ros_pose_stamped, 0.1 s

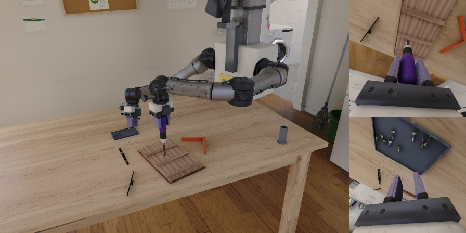R 593 -286 62, 29 28 -91, -86 -34 -38, 28. L 626 84 224, 1 0 -100, -100 -2 -1, 35. Base. Camera 1201 984 763, -52 -73 -43, -80 60 -4
right_pose: {position: {x: 0.5928, y: -0.2856, z: 0.0623}, orientation: {x: -0.817, y: 0.538, z: -0.045, w: 0.202}}
right_gripper: {position: 0.0280}
left_pose: {position: {x: 0.6265, y: 0.0836, z: 0.2239}, orientation: {x: -0.714, y: 0.700, z: -0.001, w: 0.002}}
left_gripper: {position: 0.0345}
base: {forward: 0.0000, left: 0.0000, turn_left: 0.000}

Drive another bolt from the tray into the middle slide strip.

right_pose: {position: {x: 0.5991, y: -0.3014, z: 0.0577}, orientation: {x: -0.791, y: 0.579, z: 0.021, w: 0.197}}
left_pose: {position: {x: 0.6270, y: 0.0836, z: 0.2252}, orientation: {x: -0.714, y: 0.700, z: -0.002, w: 0.002}}
left_gripper: {position: 0.0014}
